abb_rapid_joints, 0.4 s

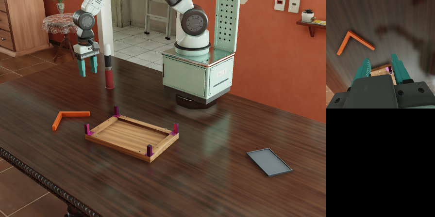R joints 48 37 18 108 -18 37 73, 387 -292 190, 1 -1 -100, -100 4 -1, 50. Camera 1365 983 815, -67 -58 -46, -65 76 0
MoveAbsJ [47.5,37.3,17.7,108.0,-17.8,36.9,73.2], vmax, fine, tool0;
g_MoveTo 49.9;

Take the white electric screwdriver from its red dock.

MoveAbsJ [60.2,32.3,19.6,110.6,-16.3,39.6,64.0], vmax, fine, tool0;
